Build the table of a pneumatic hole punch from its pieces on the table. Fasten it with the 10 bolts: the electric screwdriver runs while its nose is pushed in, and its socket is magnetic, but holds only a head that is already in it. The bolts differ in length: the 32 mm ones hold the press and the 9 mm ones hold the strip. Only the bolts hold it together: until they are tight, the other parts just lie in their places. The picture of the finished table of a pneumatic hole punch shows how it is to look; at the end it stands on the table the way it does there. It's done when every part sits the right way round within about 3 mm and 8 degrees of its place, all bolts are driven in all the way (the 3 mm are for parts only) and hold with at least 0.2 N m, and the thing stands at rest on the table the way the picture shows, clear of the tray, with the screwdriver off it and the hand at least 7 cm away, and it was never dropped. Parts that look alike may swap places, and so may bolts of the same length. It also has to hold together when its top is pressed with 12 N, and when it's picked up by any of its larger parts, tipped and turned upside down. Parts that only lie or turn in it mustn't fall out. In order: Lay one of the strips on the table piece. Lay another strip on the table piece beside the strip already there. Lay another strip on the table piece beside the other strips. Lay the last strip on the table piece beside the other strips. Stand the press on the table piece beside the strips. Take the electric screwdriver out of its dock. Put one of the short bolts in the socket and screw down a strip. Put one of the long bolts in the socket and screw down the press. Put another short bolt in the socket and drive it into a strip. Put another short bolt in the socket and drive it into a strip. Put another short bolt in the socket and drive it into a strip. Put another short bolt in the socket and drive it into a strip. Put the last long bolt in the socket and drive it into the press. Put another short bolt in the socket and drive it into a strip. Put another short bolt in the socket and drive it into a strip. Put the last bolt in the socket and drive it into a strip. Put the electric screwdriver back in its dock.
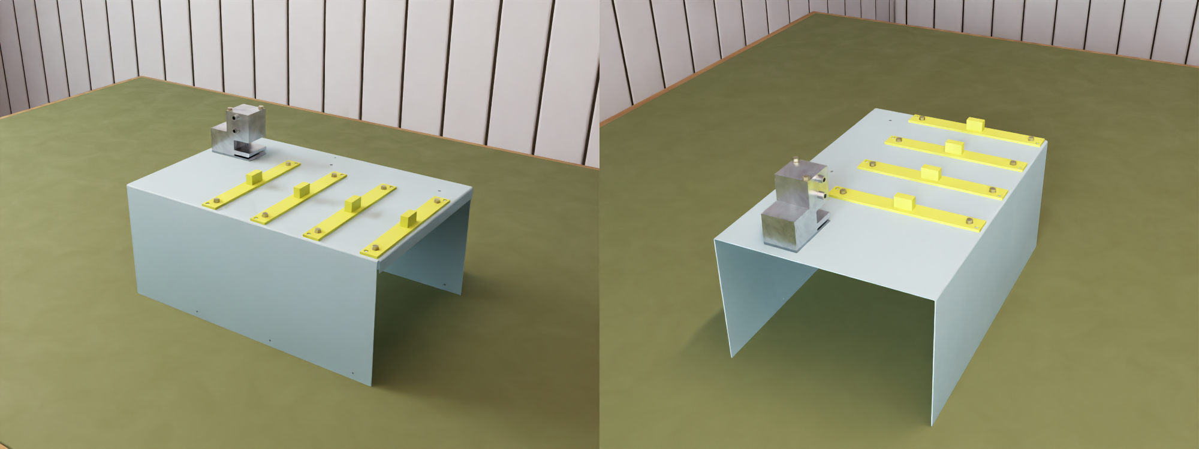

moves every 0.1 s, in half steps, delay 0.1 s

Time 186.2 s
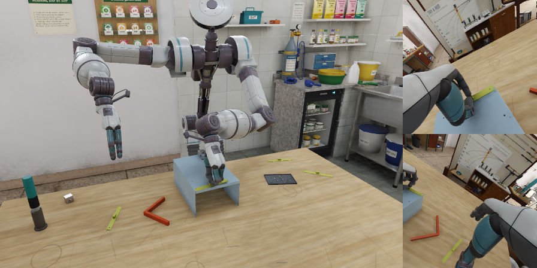C522 R416607496500600500534500406119t521487652i530630654m506630654e351523616 L512648494494600494456503590000t525454633i527431636m509444578e583614604

L502502502
L500500504
L498502504
hold
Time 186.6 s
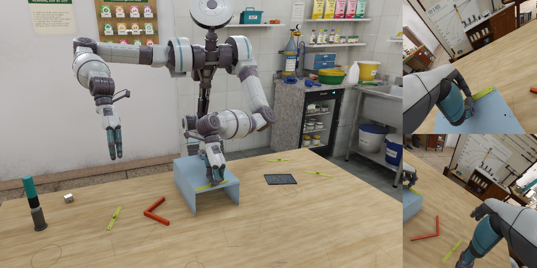C522 R416607496500600500534500406119t521487652i530630654m506630654e351523616 L513648494494600494456503590000t525454633i527431636m509444578e584614604

L500502500
L502500496
Li501506497
L498500498
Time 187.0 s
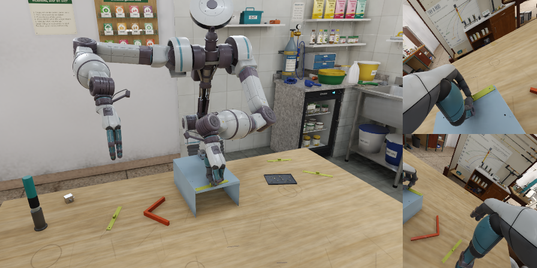C522 R416607496500600500534500406119t521487652i530630654m506630654e350523616 L513648494495600494456503590000t525454633i527431636m509444578e583614604

L496500502
hold
L498500504
L498500502
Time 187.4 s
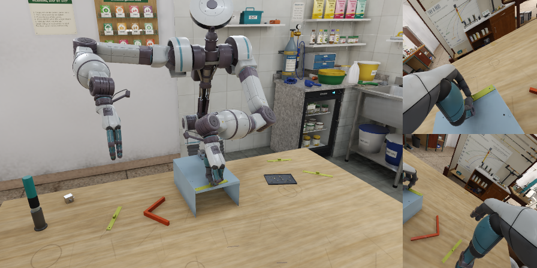C522 R416607496500600500534500406119t521487652i530630654m506630654e351523616 L512648494495600494456503590000t525454633i527431636m509444578e583614604

L498500498
L500500496
L500500496
hold
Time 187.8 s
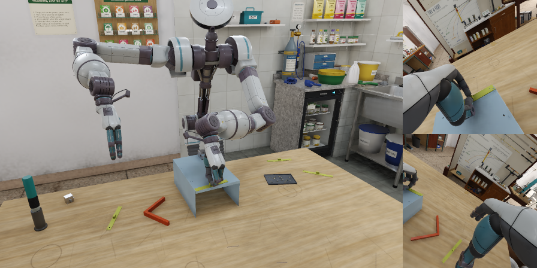C522 R416607496500600500534500406119t521487652i530630654m506630654e351523616 L512648494495600494456503590000t525454633i527431636m509444578e583614604

L500500500t500491495
L500500502
L500500504
hold
L500502500
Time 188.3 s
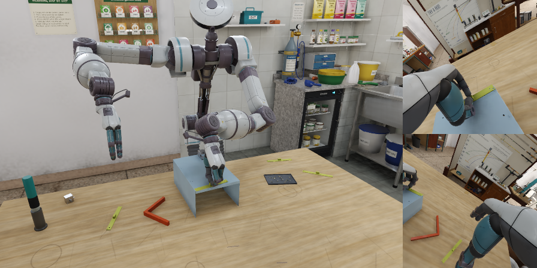C522 R416607496500600500534500406119t521487652i530630654m506630654e351523616 L512648494495600494456503590000t525454633i527431636m509444578e583614604

hold
hold
hold
hold
hold
hold
hold
hold
hold
hold
hold
hold
hold
hold
hold
hold
hold
hold
hold
hold
hold
hold
hold
hold
hold
hold
hold
hold
hold
hold
hold
hold
hold
hold
hold
hold
hold
hold
hold
hold
hold
hold
hold
hold
hold
Lt499492495
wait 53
L500500500
hold
L502496500
L502494500
L500494500
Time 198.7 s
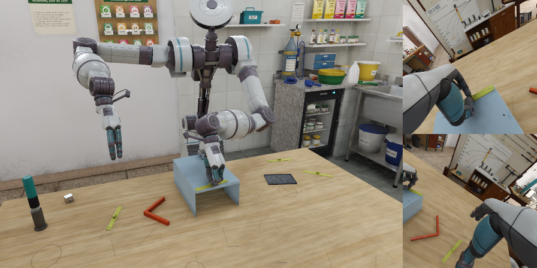C522 R416607496500600500534500406119t521487652i530630654m506630654e351523616 L512648494495600494456503590000t524453633i527431636m509444578e583614604

L500496500
hold
hold
hold
hold
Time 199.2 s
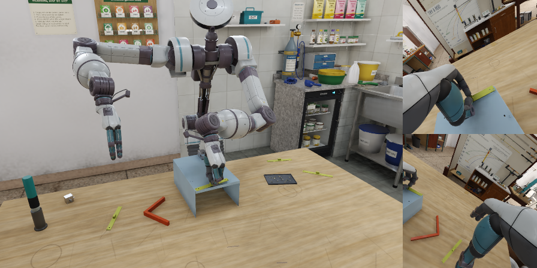C522 R416607496500600500534500406119t521487652i530630654m506630654e351523616 L512647494495600494456503590000t524453633i527431636m509444578e583614604

hold
hold
hold
hold
hold
hold
hold
hold
hold
hold
hold
hold
hold
hold
hold
hold
hold
Lt501492496
hold
hold
hold
hold
hold
hold
hold
hold
hold
hold
hold
hold
hold
hold
hold
hold
hold
hold
hold
hold
hold
hold
hold
hold
hold
hold
hold
hold
hold
hold
hold
hold
hold
Li501507496
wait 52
L500500500500502502500
L500500500500504504500
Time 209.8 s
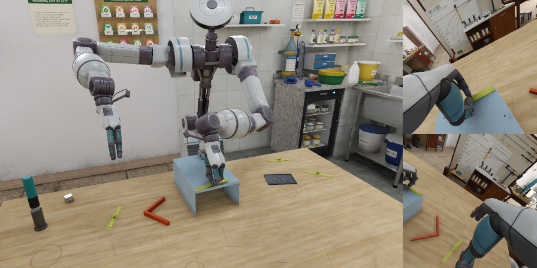C522 R416607496500600500534500406119t521487652i530630654m506630654e351523616 L512647494495600494456503590000t524453633i527431636m509444578e583614604

L500500500500506506500
L502500500500508506500
L502502500500508506500
L500502500500506504500
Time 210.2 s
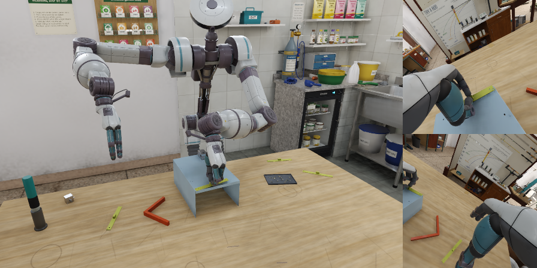C522 R416607496500600500534500406119t521487652i530630654m506630654e351523616 L512647494491599494460502592000t524453633i527431636m509444578e585615605

L498502502
L498500502500502502500
Lt501492496
hold
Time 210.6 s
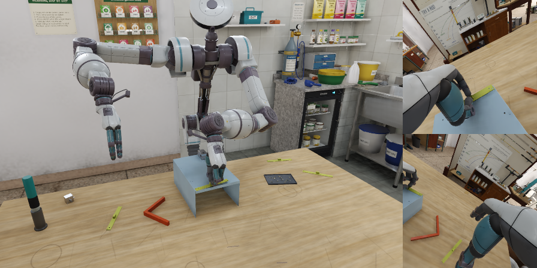C522 R416607496500600500534500406119t521487652i530630654m506630654e351523616 L512647494489599494462502592000t524454633i527431636m509444578e586615606

hold
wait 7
L500502500
hold
L500502500
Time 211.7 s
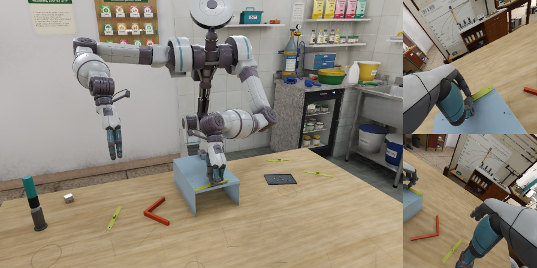C522 R416607496500600500534500406119t521487652i530630654m506630654e351523616 L512647494489599494462501592000t524454633i527431636m509444578e586615606

hold
hold
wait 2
Le481520511
hold
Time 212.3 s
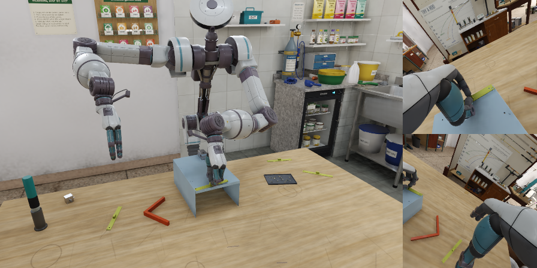C522 R416607496500600500534500406119t521487652i530630654m506630654e351523616 L512648494489599494462501592000t524454633i527431636m509444578e586616606

hold
L502498496
hold
L502502502
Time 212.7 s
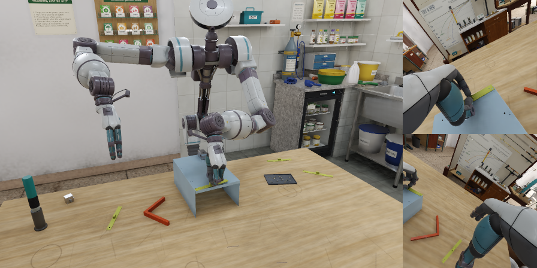C522 R416607496500600500534500406119t521487652i530630654m506630654e351523616 L512648494489599494462501592000t524454633i527431636m509444578e584618607

hold
L500500504
hold
hold
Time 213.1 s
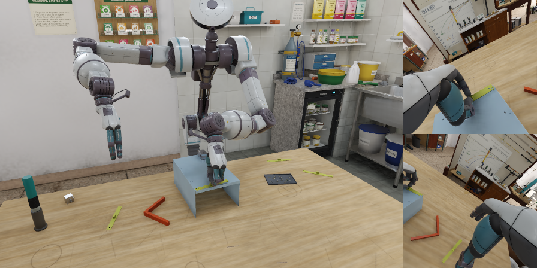C522 R416607496500600500534500406119t521487652i530630654m506630654e351523616 L512648494489599494462501592000t524454633i527431636m509444578e584618608

L500500496
hold
hold
L498502502
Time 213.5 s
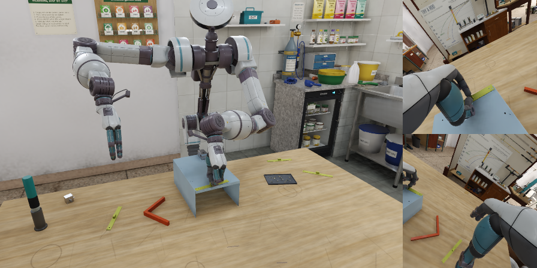C522 R416607496500600500534500406119t521487652i530630654m506630654e351523616 L512648494489599494462501592000t524454633i527431635m509444578e584618607

L498502504
L496500504
L498500502
L500500498
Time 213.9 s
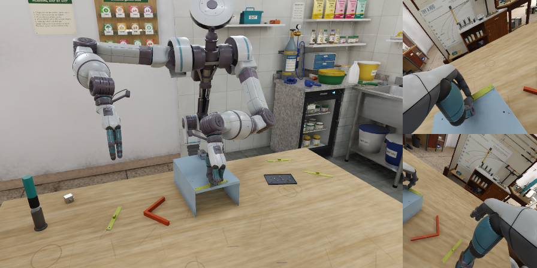C522 R416607496500600500534500406119t521487652i530630654m506630655e351523616 L512648494489599494462501592000t524454633i527431635m509444578e584618608

hold
L502500496
hold
L500500500
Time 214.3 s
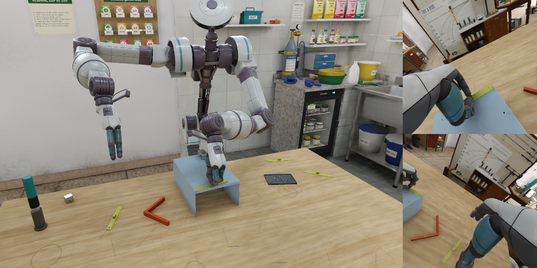C522 R416607496500600500534500406119t521487652i530630654m506630655e351523616 L512648494489599494462501592000t524454633i527431635m509444578e583618607

hold
L500502504
hold
L502502500
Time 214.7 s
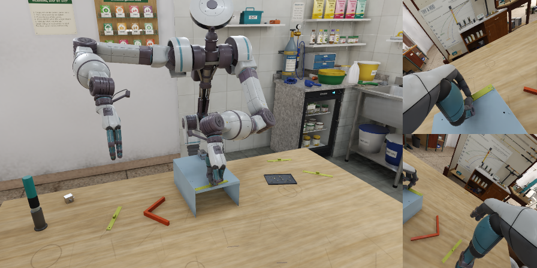C522 R416607496500600500534500406119t521487652i530630654m506630654e351523616 L512648494489599494462501592000t524454633i527431635m509444578e583618607

Li501507497
hold
hold
hold
hold
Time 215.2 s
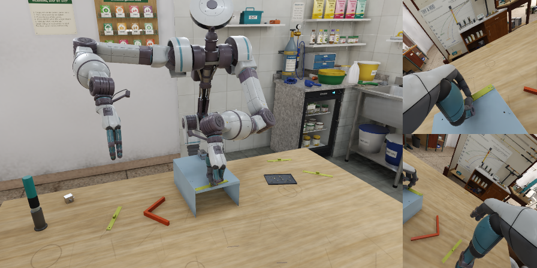C522 R416607496500600500534500406119t521487652i530630654m506630655e351523616 L512648494489599494462501592000t524454633i527431636m509444578e584618608

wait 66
Li501506497
Lt500492495
hold
hold
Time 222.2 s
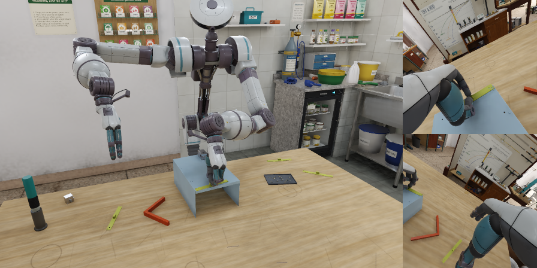C522 R416607496500600500534500406119t521487652i530630654m506630654e351523616 L512648494489599494462501592000t524454633i527431636m509444578e584618608

hold
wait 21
L500500498
L500498498
L500496498
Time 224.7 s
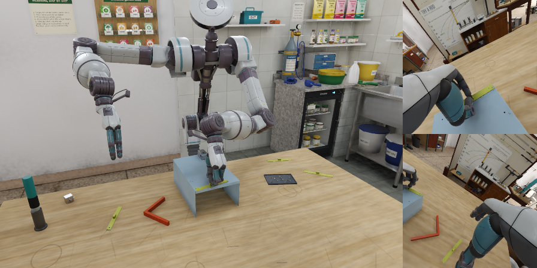C522 R416607496500600500534500406119t521487652i530630654m506630654e351523616 L512648494489599494462501592000t524454633i527431636m509444578e584618608

L500494498
L498494500
hold
hold
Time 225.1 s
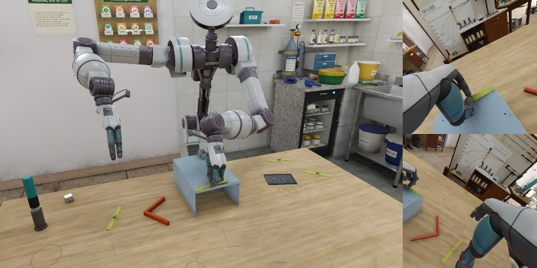C522 R416607496500600500534500406119t521487652i530630654m506630654e351523616 L512647494489599494462501592000t524454633i527431636m509444578e583618607

L500500500
hold
Li501507497
hold
hold
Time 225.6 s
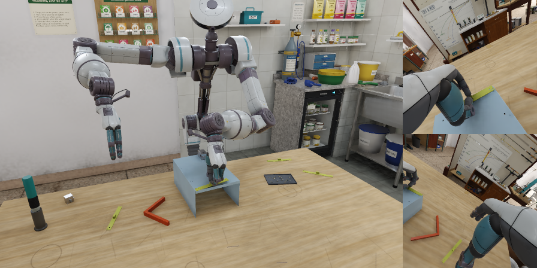C522 R416607496500600500534500406119t521487652i530630654m506630654e351523616 L512647494489599494462501592000t524454633i527431636m509444578e583618607

hold
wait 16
Lt500492496
hold
hold
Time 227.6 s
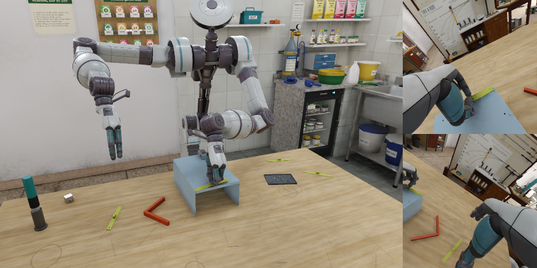C522 R416607496500600500534500406119t521487652i530630654m506630654e351523616 L512647494489599494462501592000t524454633i527431636m509444578e583618607

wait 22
Li501507496
hold
hold
hold
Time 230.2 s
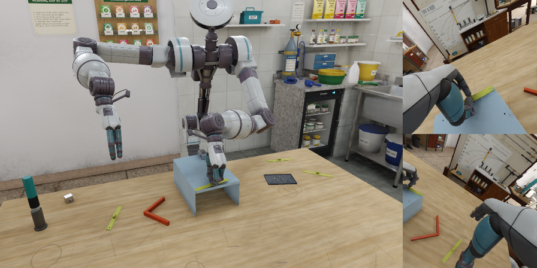C522 R416607496500600500534500406119t521487652i530630654m506630654e351523616 L512647494489599494462501592000t524454633i527431636m509444578e583618607

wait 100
L500500502500502502500
hold
L500500502500502504500
L500500502500504506500
L500502502498504508500t500493496
